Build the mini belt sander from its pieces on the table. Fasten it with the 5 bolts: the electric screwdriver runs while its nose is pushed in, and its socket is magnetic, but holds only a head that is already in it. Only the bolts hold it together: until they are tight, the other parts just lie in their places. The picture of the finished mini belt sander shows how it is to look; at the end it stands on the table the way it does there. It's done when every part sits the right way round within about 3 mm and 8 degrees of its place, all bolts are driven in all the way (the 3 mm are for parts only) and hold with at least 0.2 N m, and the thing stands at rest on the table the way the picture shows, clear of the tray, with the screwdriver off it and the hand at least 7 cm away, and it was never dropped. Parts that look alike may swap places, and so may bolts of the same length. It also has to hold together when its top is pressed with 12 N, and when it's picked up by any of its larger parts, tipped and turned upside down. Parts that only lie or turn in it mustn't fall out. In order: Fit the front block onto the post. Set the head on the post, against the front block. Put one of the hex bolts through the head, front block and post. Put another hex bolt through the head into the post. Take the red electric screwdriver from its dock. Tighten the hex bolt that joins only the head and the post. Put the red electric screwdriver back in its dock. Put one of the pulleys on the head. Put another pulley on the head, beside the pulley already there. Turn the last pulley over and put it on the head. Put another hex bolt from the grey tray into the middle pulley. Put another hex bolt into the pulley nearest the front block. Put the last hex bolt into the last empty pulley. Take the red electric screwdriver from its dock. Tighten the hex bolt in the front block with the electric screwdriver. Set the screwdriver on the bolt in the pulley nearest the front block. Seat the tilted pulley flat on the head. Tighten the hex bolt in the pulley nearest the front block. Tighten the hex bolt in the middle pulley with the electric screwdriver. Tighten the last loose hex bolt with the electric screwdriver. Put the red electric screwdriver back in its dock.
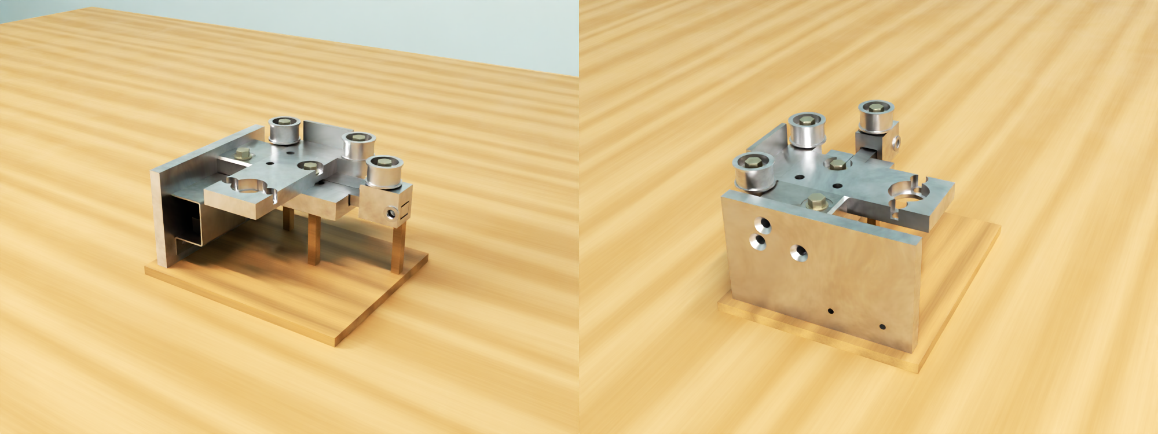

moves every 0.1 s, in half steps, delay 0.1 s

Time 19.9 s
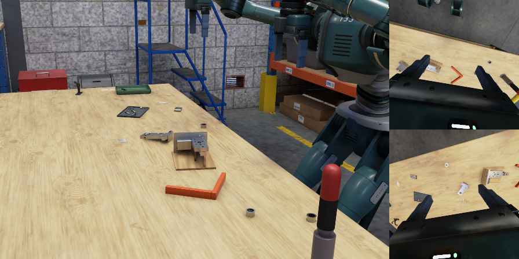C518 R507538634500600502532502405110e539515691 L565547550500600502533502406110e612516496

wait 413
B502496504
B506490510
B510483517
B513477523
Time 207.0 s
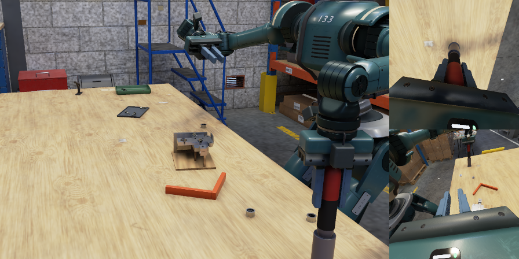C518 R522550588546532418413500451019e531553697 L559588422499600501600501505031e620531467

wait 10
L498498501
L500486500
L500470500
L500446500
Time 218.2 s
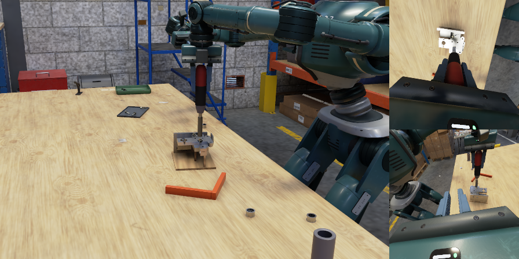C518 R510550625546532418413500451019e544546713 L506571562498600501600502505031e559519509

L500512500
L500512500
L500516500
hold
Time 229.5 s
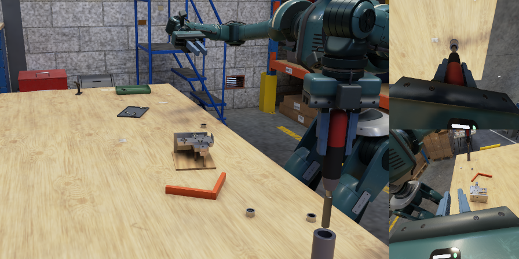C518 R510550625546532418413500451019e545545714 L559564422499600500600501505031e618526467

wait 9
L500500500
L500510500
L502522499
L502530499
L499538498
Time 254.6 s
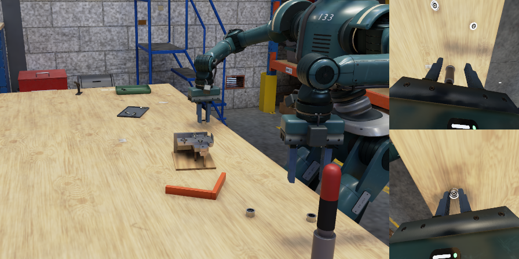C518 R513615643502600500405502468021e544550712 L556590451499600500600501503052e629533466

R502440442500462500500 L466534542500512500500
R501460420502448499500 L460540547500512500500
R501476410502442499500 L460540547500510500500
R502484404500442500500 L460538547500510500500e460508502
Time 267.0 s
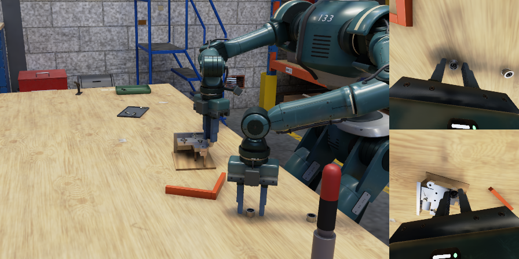C518 R515607561499600502561502420021e519554634 L534623478499600501598502481038e606545471

hold
hold
hold
hold
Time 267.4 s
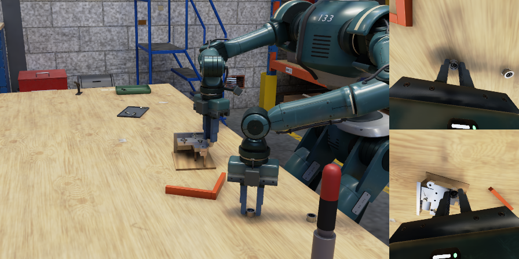C518 R515607561499600502561502420021e519554634 L534623478499600501598501481021e606545471

hold
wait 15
R500500500500500500515
R500500500500500500509
hold
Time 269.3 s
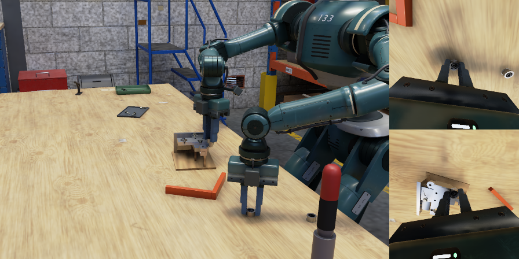C518 R515607561499600502561502420026e519554634 L534623478499600501598501481021e606545471

hold
L498498501
R500492500 L500490500
R500478500 L500478500
R500458510 L499456506
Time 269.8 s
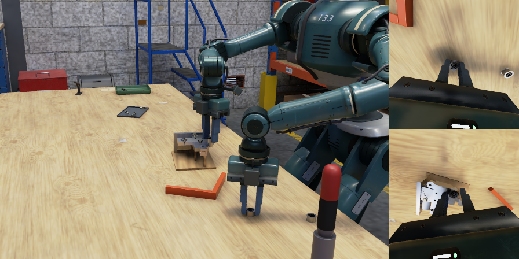C518 R515606561499600502561502420030e518553634 L534622478499600501598502481021e606545470

R501444524 L495438516
R501448552 L484442542500498500500
R505466578 L474462569
R504478594e492502590 L465476588502498499500
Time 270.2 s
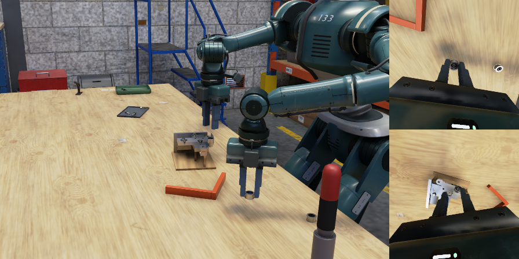C518 R515596568499600502561502420030e515549643 L532611484498600501598502482021e604542471

R502482598 L467480591
R503484599 L467480591500498500500
R503486602 L466482592
R503484602 L463482592501496502500
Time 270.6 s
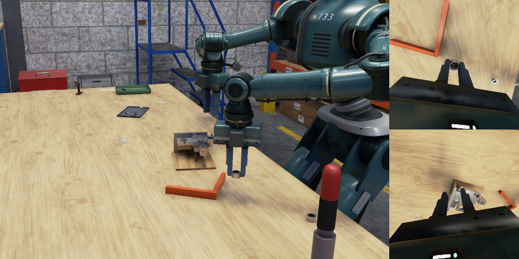C518 R516592588498600501561502420030e516549663 L525607503499600501599501483021e593542475

R501482603 L463484592
R503480599 L465486588
R502480598 L467484586500498500500
R503482599 L467482586
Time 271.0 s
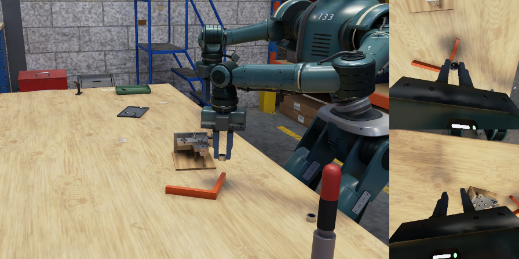C518 R517588609498600501561502420030e521546684 L518603522498600501599502485021e580542483

R505484601 L466482589500498500500
R505484601 L467480591501498502500
R502482598 L470480587501496502500
R501484586 L475492571
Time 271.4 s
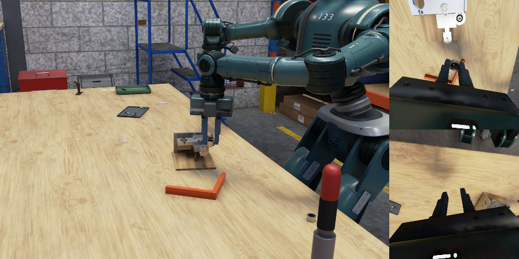C518 R518584630499600501561502420030e533541703 L511599540498600501599502487021e569542494

R502486570 L483510552
R502492550 L491520529
R501496532 L497520510
R501500514 L497514500
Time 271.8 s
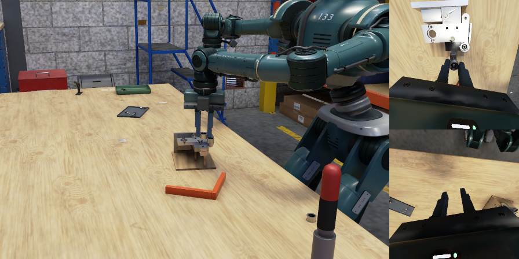C518 R518582643499600502561502420030e541538712 L508601550498600501599502488021e565543499

R501500504
L500502500
hold
hold
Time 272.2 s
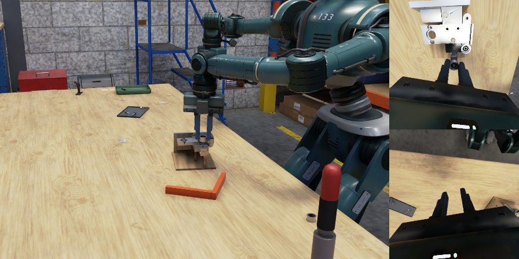C518 R518582645499600502561502420030e542537713 L508602550498600502599502488021e565544500

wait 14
L500504500
L497512500
L497518500
L500518500
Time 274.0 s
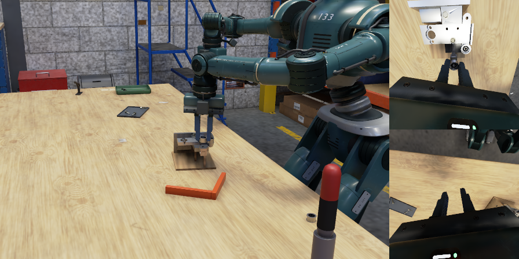C518 R518582644499600502561502420030e542537713 L508604550498600502599502488021e565545500

L502516499
L502512499
L499506498
hold
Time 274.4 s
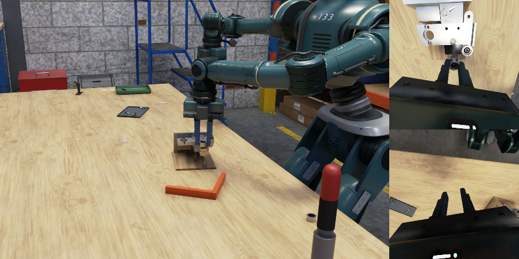C518 R518582644499600502561502420030e542537713 L508607549498600502599502488021e565546500

hold
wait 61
L500502500500500500515
L500502500500500500509
hold
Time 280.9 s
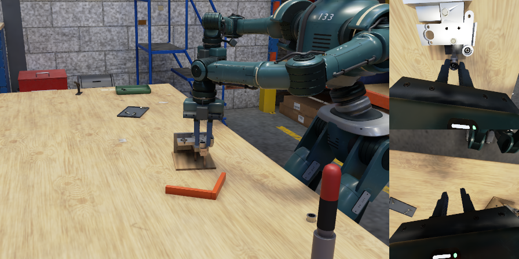C518 R518582645499600502561502420030e542537713 L508607549498600502599502488029e565546500

hold
L500498500
L500488500
L500476500500500500522
L510462490500498500500
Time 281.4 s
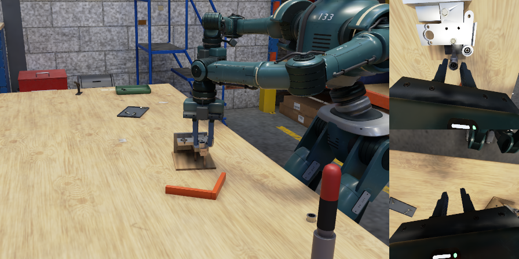C518 R518582644499600502561502420030e542537713 L508605549498600502599502488030e565545500

L524454475500494500500
R500500500 L541466450500490500500
L555492433502488499500e555488437
L564512421502486499500
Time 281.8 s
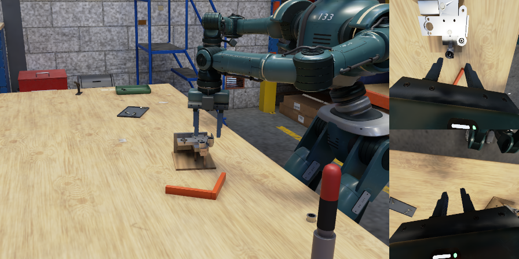C518 R518582645499600502561502420030e542537713 L512598544497600501600503491052e569542494

L566516417499486498500
L564518418499486498500
L564516418499486498500
L563514417500486500500
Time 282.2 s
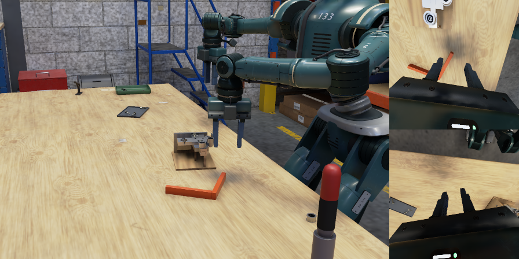C518 R518582645499600502561502420030e542537713 L526601527498600501600502501052e584542480

L563512417500486500500
L561512418499486498500
L561512418499486498500
L564514418502486499500
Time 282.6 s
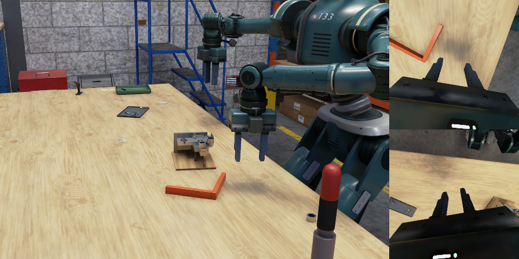C518 R518582645499600502561502420030e542537713 L540604508498600501599502513052e607540470

L566516421502488499500
L568514420499486498500
L568512420499486498500
L564510421500486500500
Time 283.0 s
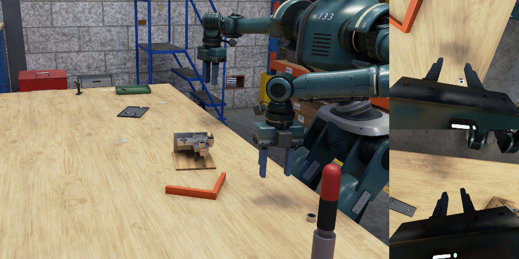C518 R518582645499600502561502420030e542537713 L552607493498600501598502521052e622538467

L562512422500486500500
L554518431499488498500
L544522445499490498500
L527526465
